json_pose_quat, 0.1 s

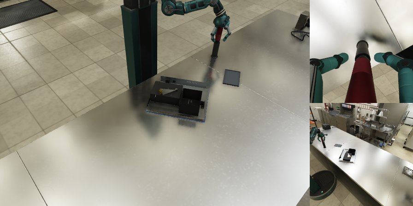R 365 258 141, 0 1 -100, -92 -40 -1, 60, tips 0 -38 152, 33 19 152, -33 19 152. Base. Camera 1154 -1002 932, -54 48 -69, 67 74 0
{"arm": {"position": [0.365, 0.258, 0.141], "rotation": [0.005, -0.836, 0.549, 0.002], "gripper": 0.060, "thumb": [0.000, -0.038, 0.152], "index": [0.033, 0.019, 0.152], "middle": [-0.033, 0.019, 0.152]}, "base": [0.000, 0.000, 0.000]}

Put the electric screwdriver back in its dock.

{"arm": {"rotation": [0.004, -0.836, 0.549, 0.003]}}
